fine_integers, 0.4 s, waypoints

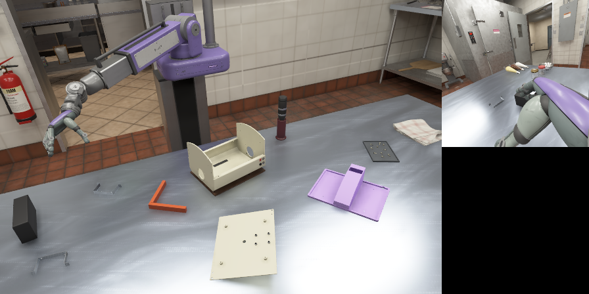R 553 -544 208, 73 23 -64, 39 -91 11, 93, tips 15 -10 122, 21 103 119, 4 105 123, -13 105 119, -28 102 98. Base. Camera 1545 -331 711, -80 26 -53, 34 94 -6
55303,-54376,20846,-27115,-6286,-13031,9310,1485,-980,12202,2127,10342,11905,395,10509,12290,-1254,10540,11945,-2837,10151,9842,0,0,0

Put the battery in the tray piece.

55728,-67832,13969,-26802,-3391,-14562,9310,1482,-971,12204,2128,10337,11907,393,10506,12291,-1256,10535,11947,-2838,10148,9843,-1,0,0
